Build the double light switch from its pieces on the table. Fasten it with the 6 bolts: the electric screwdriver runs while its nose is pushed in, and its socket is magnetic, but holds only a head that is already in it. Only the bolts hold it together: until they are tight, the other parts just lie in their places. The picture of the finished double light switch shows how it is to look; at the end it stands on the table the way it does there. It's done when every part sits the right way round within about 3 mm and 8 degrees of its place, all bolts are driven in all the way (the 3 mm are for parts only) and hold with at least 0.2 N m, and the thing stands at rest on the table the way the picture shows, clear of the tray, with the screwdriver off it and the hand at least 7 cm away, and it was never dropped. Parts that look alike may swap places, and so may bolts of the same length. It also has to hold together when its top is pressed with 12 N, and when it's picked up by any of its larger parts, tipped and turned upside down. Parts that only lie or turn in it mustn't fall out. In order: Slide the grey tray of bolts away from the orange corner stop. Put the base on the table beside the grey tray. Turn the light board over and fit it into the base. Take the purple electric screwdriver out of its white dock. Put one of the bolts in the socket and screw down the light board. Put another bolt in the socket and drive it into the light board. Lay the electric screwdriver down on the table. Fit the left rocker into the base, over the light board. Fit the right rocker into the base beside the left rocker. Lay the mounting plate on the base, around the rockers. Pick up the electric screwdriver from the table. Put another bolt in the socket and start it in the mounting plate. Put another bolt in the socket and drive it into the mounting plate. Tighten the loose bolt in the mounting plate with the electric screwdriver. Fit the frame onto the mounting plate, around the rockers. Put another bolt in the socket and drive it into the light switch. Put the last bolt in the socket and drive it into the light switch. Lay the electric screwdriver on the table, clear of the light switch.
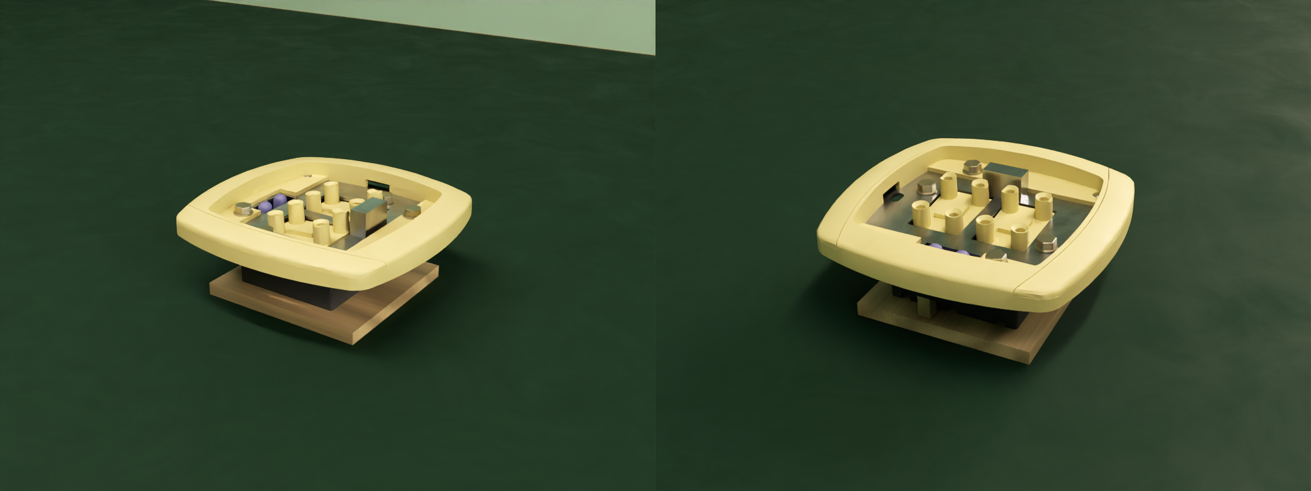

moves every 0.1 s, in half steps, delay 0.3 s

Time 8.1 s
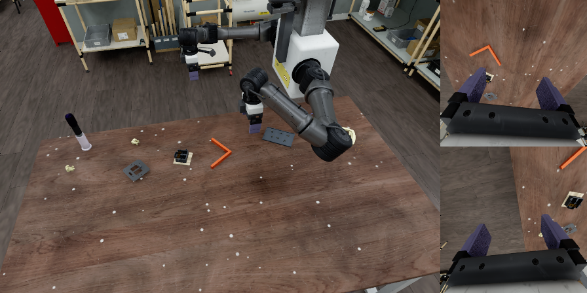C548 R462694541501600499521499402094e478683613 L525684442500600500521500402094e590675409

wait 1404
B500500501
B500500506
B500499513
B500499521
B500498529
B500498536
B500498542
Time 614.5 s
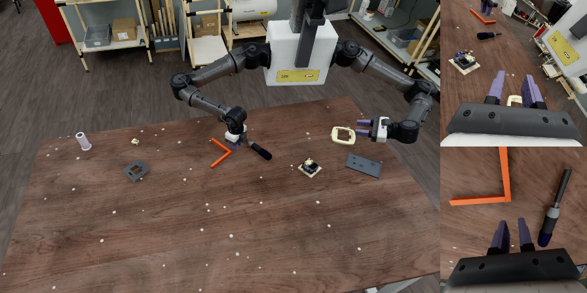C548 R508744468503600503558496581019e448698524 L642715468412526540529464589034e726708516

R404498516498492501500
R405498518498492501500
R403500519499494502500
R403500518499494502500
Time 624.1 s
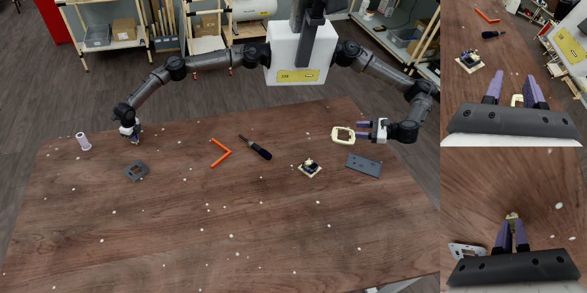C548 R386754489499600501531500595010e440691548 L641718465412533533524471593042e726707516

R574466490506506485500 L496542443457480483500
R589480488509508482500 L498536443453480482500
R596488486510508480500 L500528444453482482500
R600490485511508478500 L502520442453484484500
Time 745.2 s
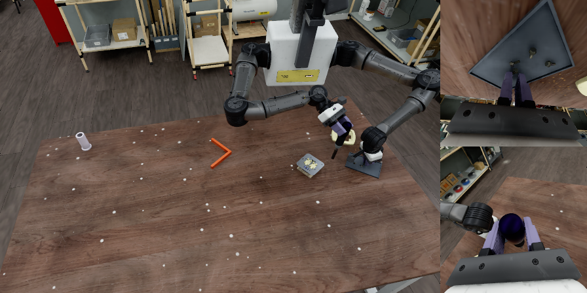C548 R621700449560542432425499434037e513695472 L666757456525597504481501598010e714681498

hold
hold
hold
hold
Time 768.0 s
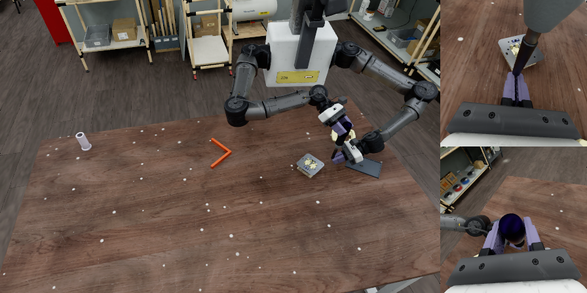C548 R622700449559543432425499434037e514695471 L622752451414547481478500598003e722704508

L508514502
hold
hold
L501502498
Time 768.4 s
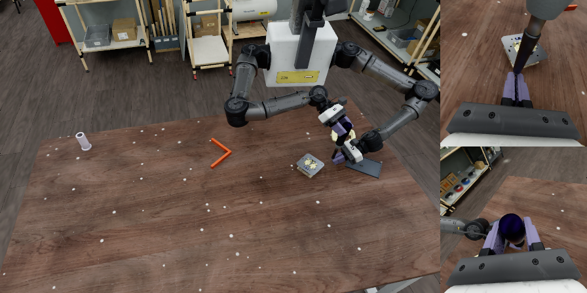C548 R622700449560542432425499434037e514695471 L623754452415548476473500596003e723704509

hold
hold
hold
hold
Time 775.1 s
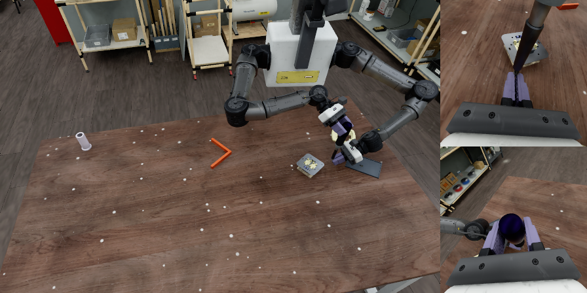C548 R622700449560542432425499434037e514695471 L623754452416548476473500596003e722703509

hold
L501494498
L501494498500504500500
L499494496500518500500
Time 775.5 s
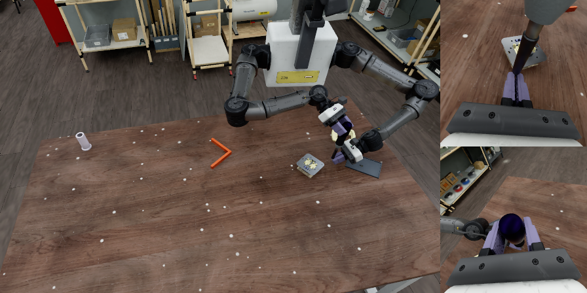C548 R622700449560542432425499434037e514695471 L622752452415547476473500596003e722703508

L499496496499528502500
L501496496499532502500
L502500501500532500500
L502498501499532502500
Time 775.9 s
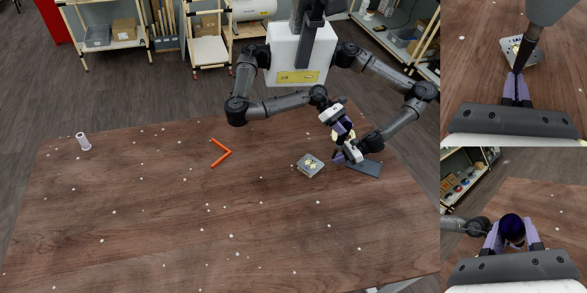C548 R622700449560542431425499434037e514695471 L623751451413547489487500599003e721706508

L500498500499532502500
L498498499500534500500
L497498497500534500500
L497498495500532500500
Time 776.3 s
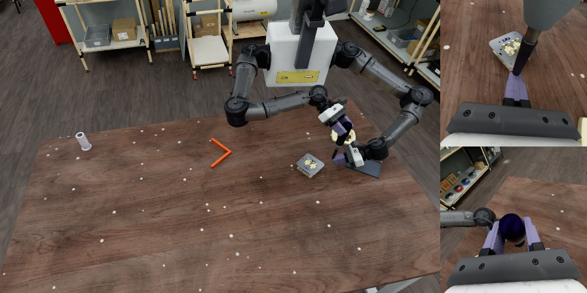C548 R622700449560542432425500434037e514696471 L623751451412547508509500600000e717710505

L499500496500532500500e463496468
L501500496500534500500
L501500496500532500500
L501500498500532500500
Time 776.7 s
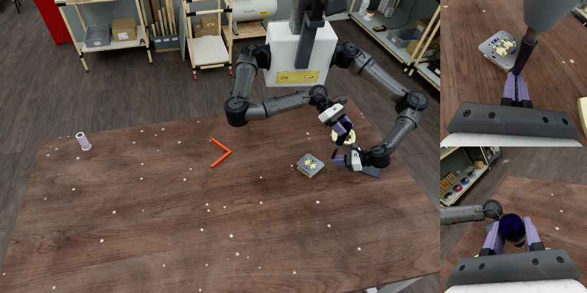C548 R622700449559542432425499434037e514695471 L623751450417547529533500594003e710711498

L500498500500532500500
L498498499500532500500
L498498499500534500500
L496498499500534500500
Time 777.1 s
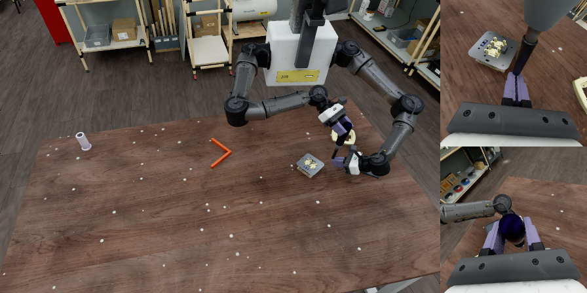C548 R622700449560543432425499434037e514695471 L623751449427547549555500583000e701711492

L496500499500526500500
L499500498500506500500
L502500499500492500500
L504500501500488500500
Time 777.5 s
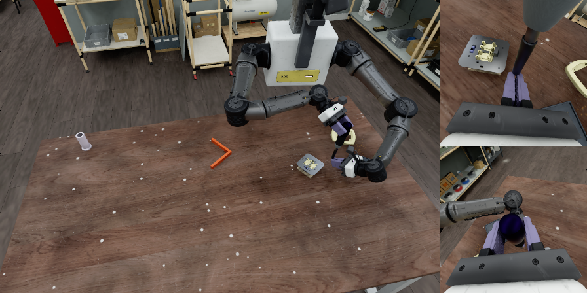C548 R622700449559543432425499434037e514695471 L623751449440547564573500568003e692711486

L502498501500492500500
L498498499500496500500
hold
hold
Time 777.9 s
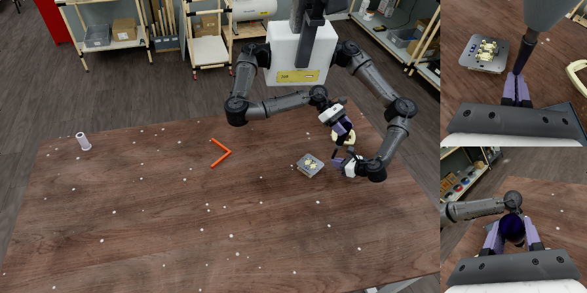C548 R622700449560543432425499434037e514695471 L623751449436548561569500572003e694711487

hold
hold
hold
hold
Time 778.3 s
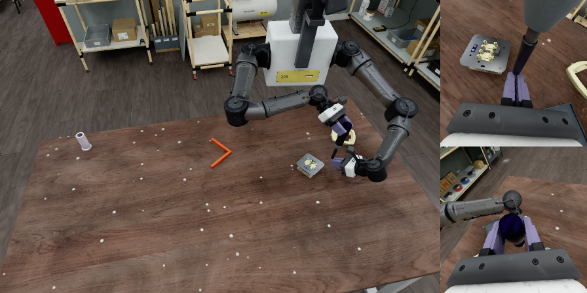C548 R622700449559543432425499434037e514695471 L623751449436548560568500573003e695711487

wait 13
L500500500500500500514
L500500500500500500509
hold
hold
hold
hold
hold
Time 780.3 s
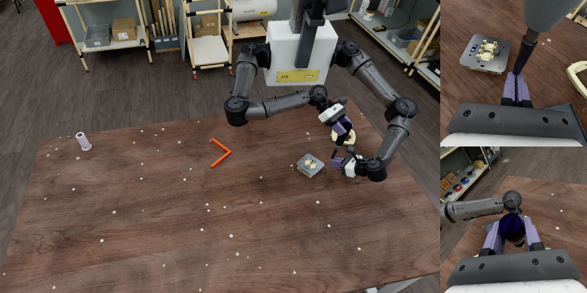C548 R622700449559543432425499434037e514695471 L623751449436548560568500573010e695711488

R498498501
R497498503
R492496506 L502500499
R488496507
R480496505 L503500497500498500500
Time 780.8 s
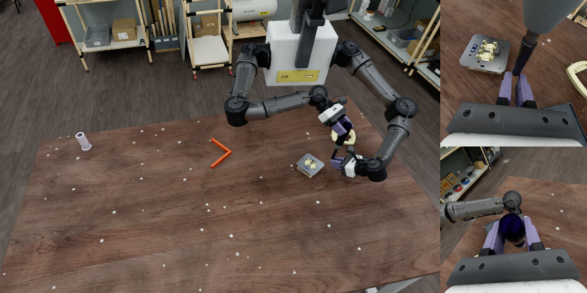C548 R621700449560542432425499434037e513695472 L623751449436548560568500573012e695711488

R471498498 L503500497502496501500
R465498486 L501496498501486502500
R459500476 L499494502501476504500
R456500473 L501492504502462507500e554502535
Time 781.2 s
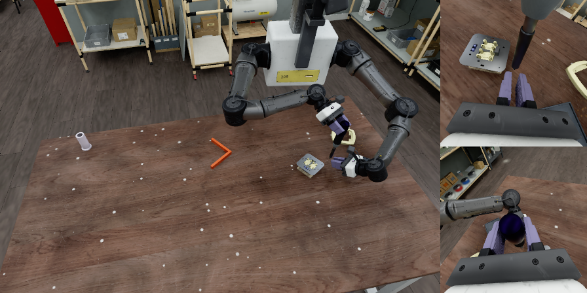C548 R618700450560542432425499434037e509695473 L624751449435547560568500574012e695711488

R454500472 L503490505504450509500
R460502474 L505488504505444512500
R469506476 L505486504505440512500
R480512484 L503486503504444509500
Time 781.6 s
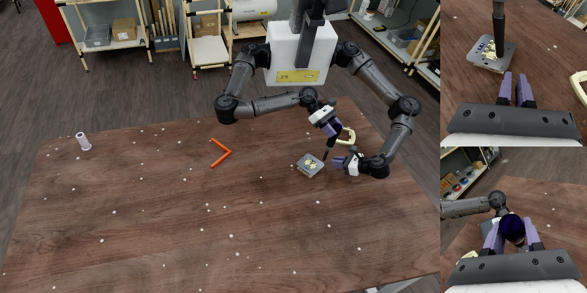C548 R609700445560542432425499434037e499695476 L623750449422544544550501587012e706712495

R488514492 L503488503504450509500
R495512496 L504492501502464509500e533496537
R499508498 L504494499501476504500
R501502498 L502496499501488502500
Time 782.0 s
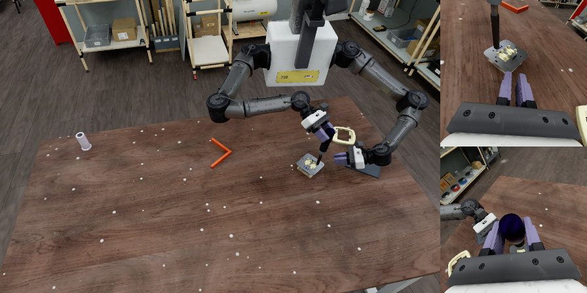C548 R603702441560542432425499434037e494696478 L624747451407537509510501600012e718713508

hold
hold
hold
hold
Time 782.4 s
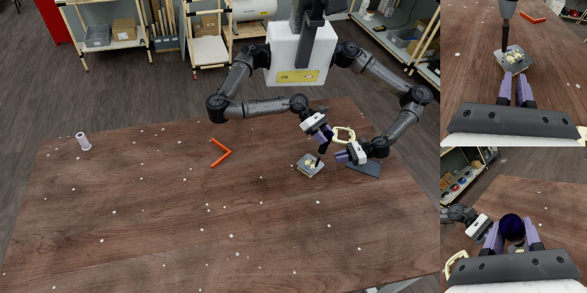C548 R603704441560542432425499434037e494697478 L624746451406533495494499600012e721712511

hold
hold
hold
hold
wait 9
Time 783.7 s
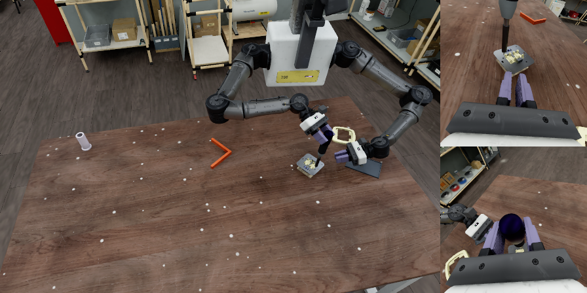C548 R603704441560542432425499434037e494697478 L624746451406533495494499600012e721712511

hold
hold
hold
hold
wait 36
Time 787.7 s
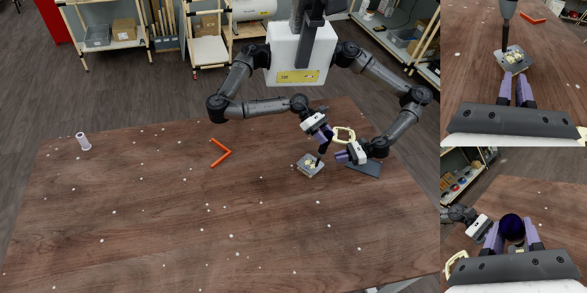C548 R603704441560542432425499434037e494697478 L624746451406533495494499600012e721712511

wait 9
R500500500
R500504500
R501506498
R501510498
R500510500
R500508500
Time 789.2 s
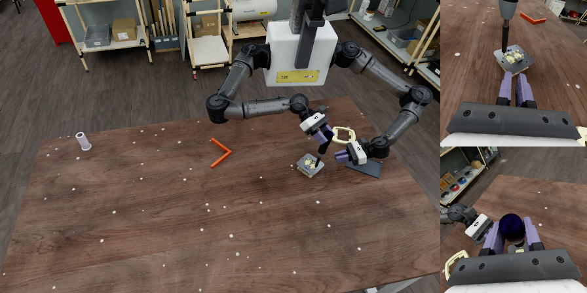C548 R603705441560542432425499434037e494697478 L624746451406533495494499600012e721712511

R500506500
R500506500
hold
R500500500
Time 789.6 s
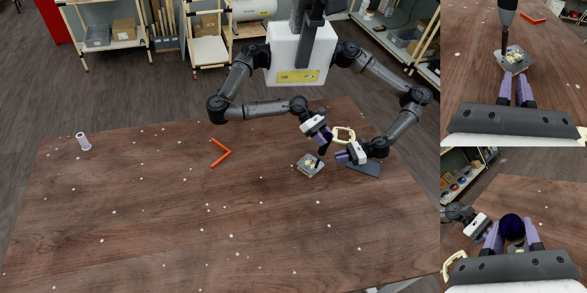C548 R603707441560542432425499434037e494699478 L624746451406533495494499600012e721712511

R500500500
hold
hold
hold
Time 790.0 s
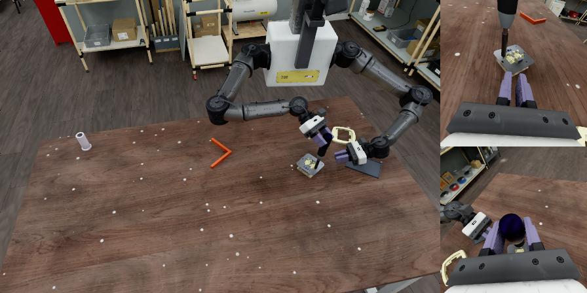C548 R603708441560542432425499434037e494699478 L624746451406533495494499600012e721712511

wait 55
L492500500500500500488
L475500501
L455500504
R500500500 L436498506498498499500
L423498507
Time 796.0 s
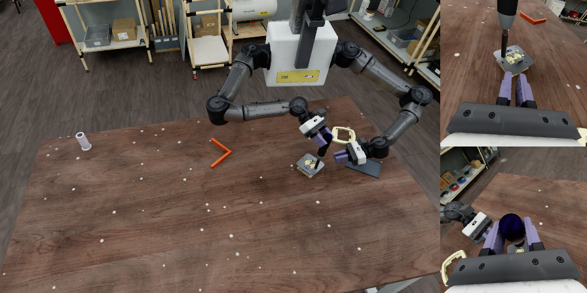C548 R603708441559542432425499434037e494699478 L622746451406533495494499600012e720713509

R500502500 L423498507501498498500
L438500507
R500502500 L463506504
L485510502
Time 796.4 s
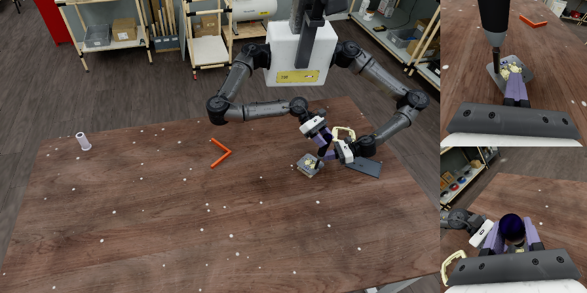C548 R603708441559542432425499434037e494700478 L606746453406534494493500600000e713713502

R500500500 L496512501
L500512500
L501508498
R500500500 L500506500
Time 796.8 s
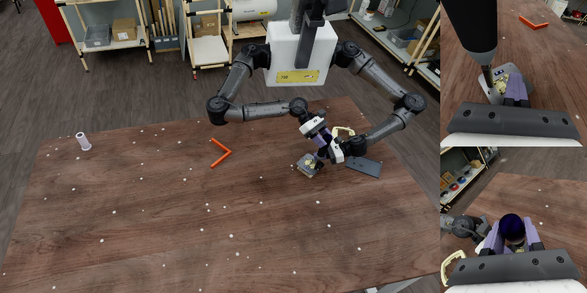C548 R603709441560542432425499434037e494700478 L601748453406534493493500600000e710713499

R500504500 L500506500
R500508500
R500510500
R500510500
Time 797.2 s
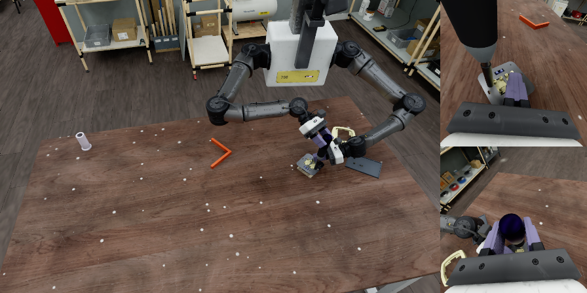C548 R603709441560542432425499434037e494700478 L601749453406534493493500600000e710714499

hold
hold
hold
hold
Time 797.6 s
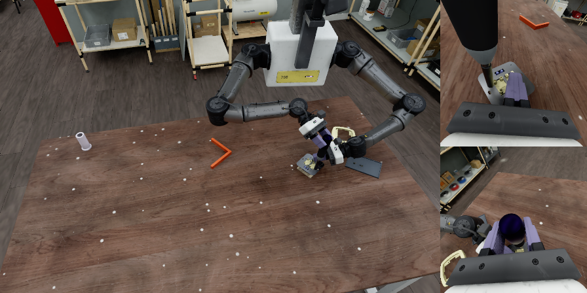C548 R603710441560542432425499434037e494701479 L601749453406534493493500600000e710714499

hold
hold
hold
hold
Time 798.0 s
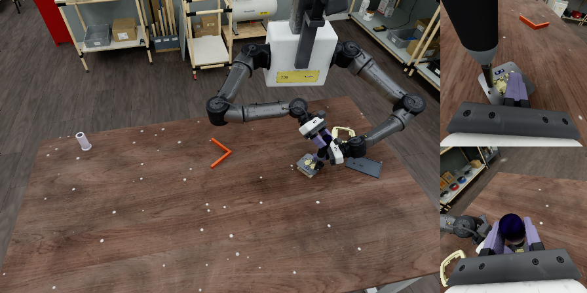C548 R603710441560542432425499434037e494701479 L601749453406533493493500600000e710714499

hold
hold
hold
hold
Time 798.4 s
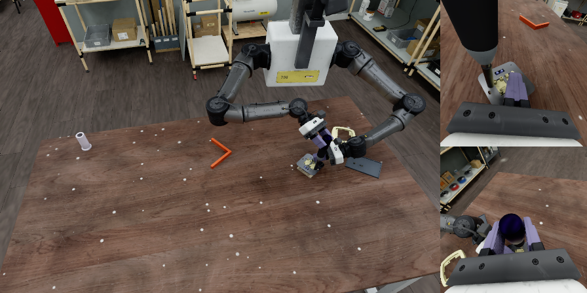C548 R603710441560542432425499434037e494701479 L601749453406533493493500600000e710714499

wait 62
R500500500
R500496500
hold
R499496502
R499490502
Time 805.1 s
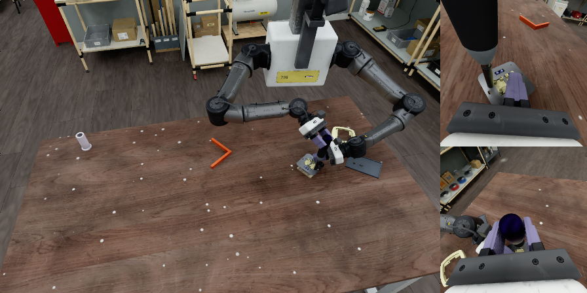C548 R603709441560542432425499434037e494700478 L601749453406534493493500600000e710714499

R500486500
R500482500
R499484502
R499484502
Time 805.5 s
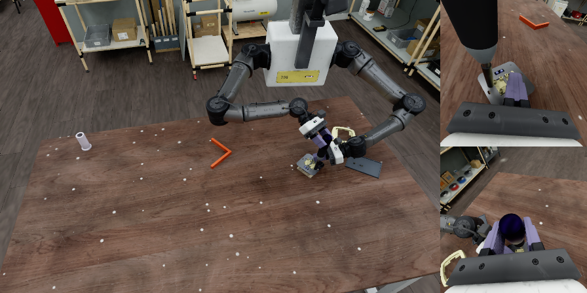C548 R603708441560542432425499434037e494699478 L601749453406533493493500600000e710714499

R500486500
R500486500 L501502502
R500484500 L503494503
R500480500 L510482501501500498500
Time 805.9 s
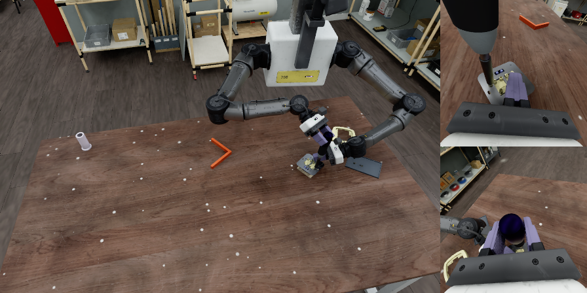C548 R603705441560542432425499434037e494697478 L601749453406534493493500600000e710714499

R500478500 L521472500502500492514
R500480500 L539474501504498480512e523424498
R501486498 L556484502507494469500
L567500505511492455500
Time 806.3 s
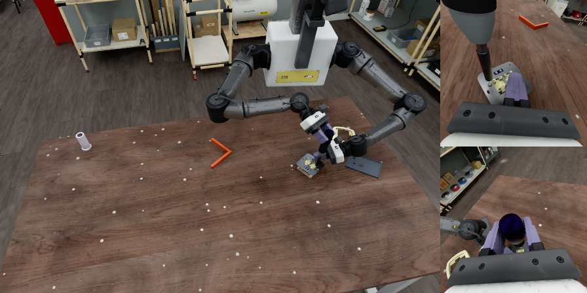C548 R603701441560542432425499434037e495694478 L602746454407535494493499600000e712710500

R500498500 L575516507512490443500
L579522506512488437500e484364489
L581524507515488436500e478390491
L584520506515488436500e482434497
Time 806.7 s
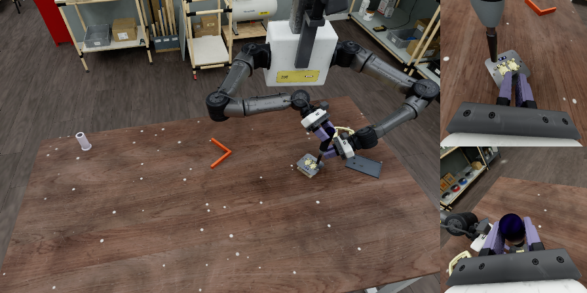C548 R603699441560542432425499434037e495693477 L615744455420559492488496599012e716686499

L585520508515488434500e488472497
L586520506515488434500e490492493
L582522505513488435500e483498487
L573522507513490441500e482506482
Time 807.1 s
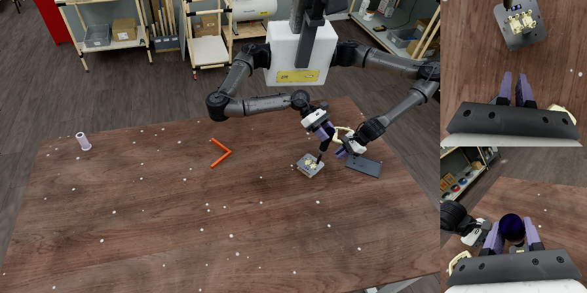C548 R603699441560542432425499434037e495693477 L633748456456590494476495597012e713670499

L561520505510492451500
L543516504508494467500e484506485
L524512503506498479500
L510506501503500490500
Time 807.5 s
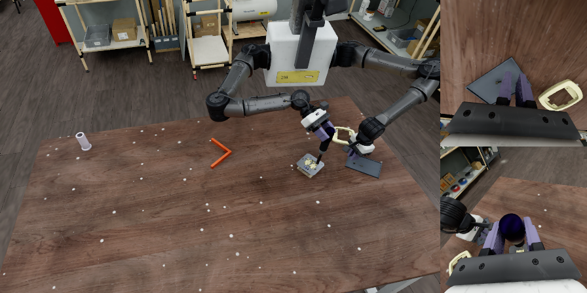C548 R603699441560542432425499434037e495693477 L650752458500600501466499594012e710669496

hold
hold
L500500500
hold
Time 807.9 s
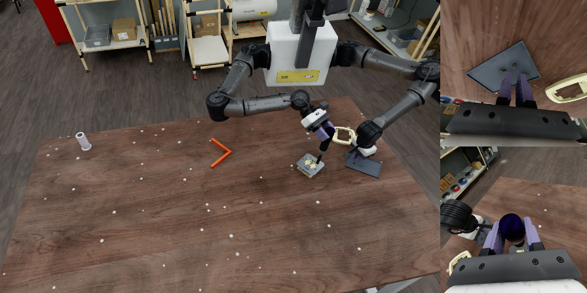C548 R603699441560542432425499434037e495693477 L655754458513599504464501593012e708670495

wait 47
L500502500
L500508500
L502516501500502500500e502516499
L502524501
L504526501e504528499
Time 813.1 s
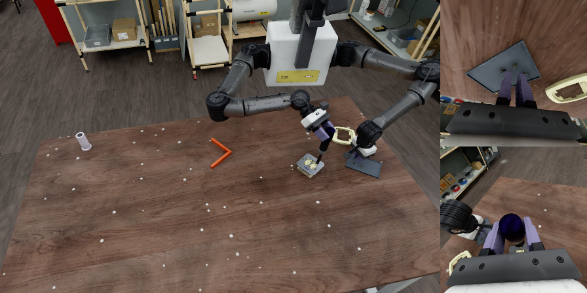C548 R603699441560542432425499434037e495693477 L655754458513599504464501593012e708671494

L502522499e506530502
L502514499
L502508501
L500506500
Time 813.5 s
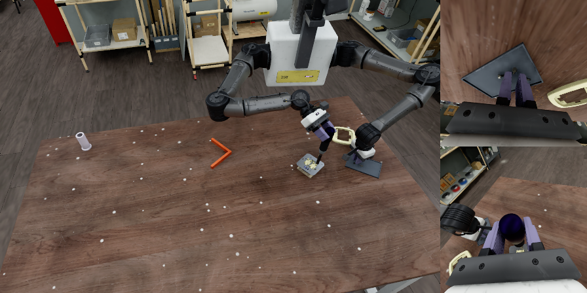C548 R603699441560542432425499434037e495694477 L655760458513599504465501594012e709676494

L500504500
hold
L500500500500500500497
hold
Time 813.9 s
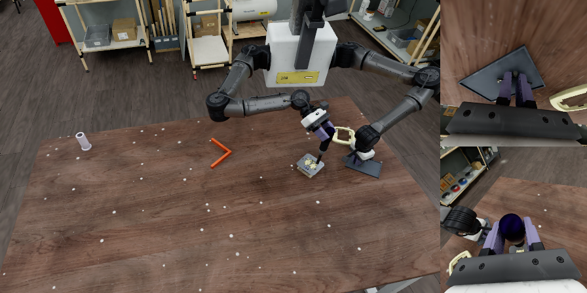C548 R603699441560542432425499434037e495694477 L655761458513599504465501594012e709678494

hold
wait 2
L501500498500500500497
hold
L500500500
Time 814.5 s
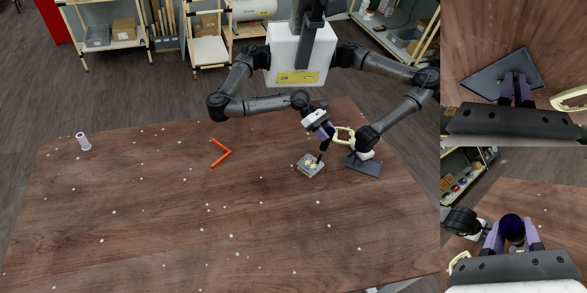C548 R603699441560542432425499434037e495694477 L655761458513599504465501594009e709678494

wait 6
L500498500
L500490500
L503486497508502502500
L512488493525506507500
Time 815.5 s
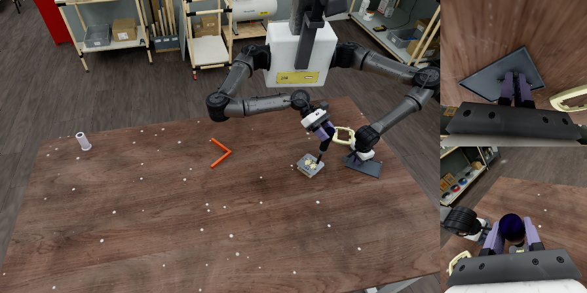C548 R603699441560542432425499434037e495694477 L655761458513599504465501594009e709678494

L522492490540510514500
L527496485551514519500
L529500486556514523500
L527502485556514523500
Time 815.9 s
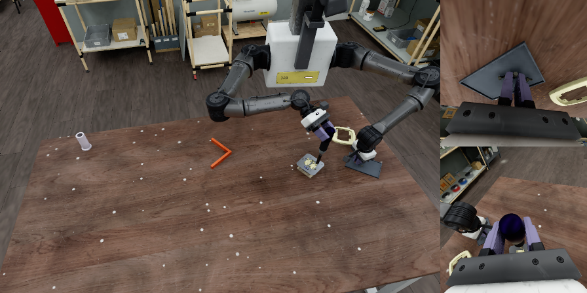C548 R603699441559542432425499434037e495694477 L657759458509598516468488594009e709679494

L524504488549512518500
L512508493530508511500
L505512497513504506500
L502512499
